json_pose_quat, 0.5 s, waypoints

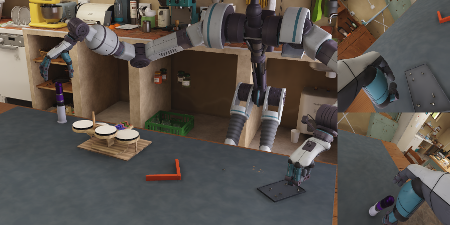R 575 -832 1006, 2 2 -100, 72 -70 0, 101, tips 21 -1 153, 33 120 155, 9 121 155. L 781 362 830, 0 0 -100, -91 42 0, 0, tips 24 -44 134, 27 -72 136, 9 -54 93. Base. Camera 2017 472 1547, -84 -41 -37, -44 90 0
{"right": {"position": [0.575, -0.832, 1.006], "rotation": [0.005, -0.921, -0.390, -0.014], "gripper": 0.101, "thumb": [0.021, -0.001, 0.153], "index": [0.033, 0.120, 0.155], "middle": [0.009, 0.121, 0.155]}, "left": {"position": [0.781, 0.362, 0.830], "rotation": [0.001, 0.536, -0.844, 0.001], "gripper": 0.000, "thumb": [0.024, -0.044, 0.134], "index": [0.027, -0.072, 0.136], "middle": [0.009, -0.054, 0.093]}, "base": [0.000, 0.000, 0.000]}

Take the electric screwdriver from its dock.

{"right": {"position": [0.577, -0.835, 0.922], "rotation": [0.007, -0.920, -0.390, -0.034], "gripper": 0.068, "thumb": [0.021, 0.014, 0.153], "index": [0.034, 0.102, 0.154], "middle": [0.009, 0.102, 0.154]}}
